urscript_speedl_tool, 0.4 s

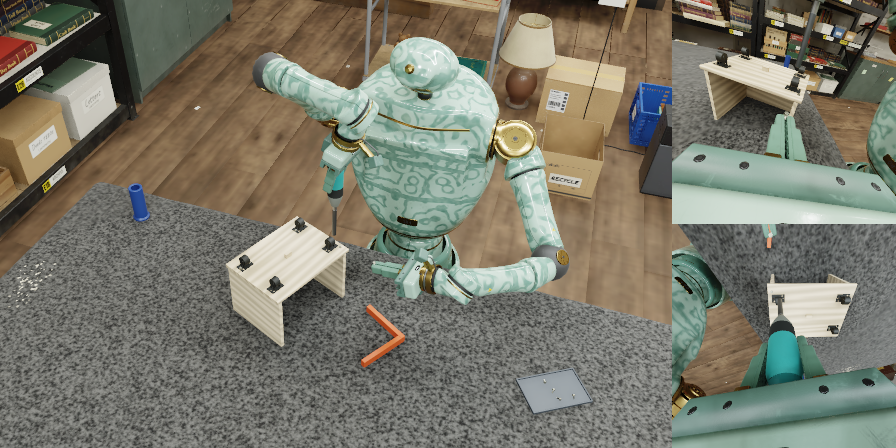R 9 943 1210, -21 97 12, -48 0 -87, 37. L 119 1142 1134, -85 24 48, 49 0 87, 2. Base. Camera 2087, 1 66 75, 100 -2 0

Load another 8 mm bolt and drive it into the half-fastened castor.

speedl(in_tool([0.190, 0.029, -0.041, -0.14, 0.00, -0.59]), a=5) # right
rq_move(255) # right
speedl(in_tool([0.002, 0.001, 0.001, 0.00, 0.00, 0.00]), a=5) # left
rq_move(254) # left
set_base([0.000, 0.000, 0.000])
